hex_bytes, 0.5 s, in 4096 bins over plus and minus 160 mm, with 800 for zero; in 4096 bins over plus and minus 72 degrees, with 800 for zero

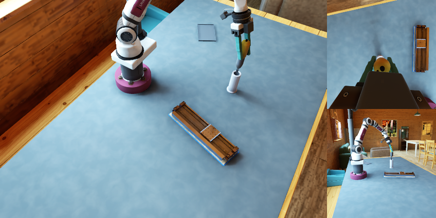R 323 725 828, 23 93 -29, -79 0 -61, 34. Camera 946, 0 80 61, 100 0 0

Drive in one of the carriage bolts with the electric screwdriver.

9348004F88027FA7FDFFF
